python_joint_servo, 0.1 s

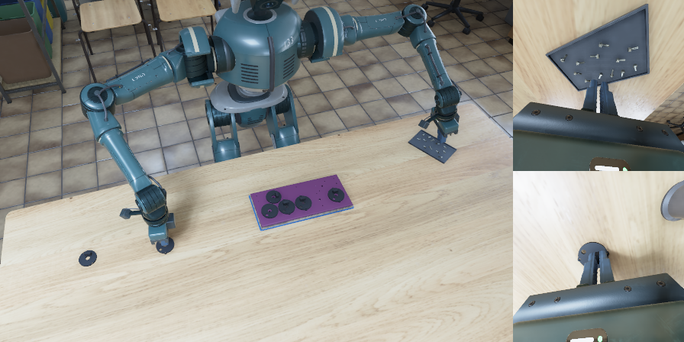R joints 97 67 -123 90 -87 64 -61, 445 -432 20, 0 -1 -100, -99 14 0, 7. L joints 42 93 -66 95 72 -65 90, 340 611 35, 4 29 -96, -99 16 0, 7. Torso joints 338. Base. Camera 1074 -352 1031, -61 20 -77, 31 95 1
right.servo_j([1.696, 1.173, -2.141, 1.564, -1.518, 1.122, -1.067])
right.gripper.move(0.007)
left.servo_j([0.727, 1.629, -1.152, 1.652, 1.251, -1.127, 1.579])
left.gripper.move(0.007)
torso.move(0.338)
base.move(0.000, 0.000, 0.000)

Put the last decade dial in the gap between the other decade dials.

right.servo_j([1.726, 1.191, -2.129, 1.584, -1.518, 1.164, -1.067])
right.gripper.move(0.000)
left.gripper.move(0.009)
